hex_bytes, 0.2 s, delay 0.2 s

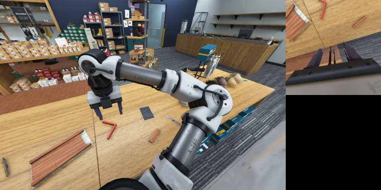R -138 318 275, 0 100 0, 93 -1 37, 73. Base. Head -26 38. Camera 705, 0 61 79, 100 0 0

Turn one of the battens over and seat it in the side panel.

82C94D9C88057F995E99A800800800800800
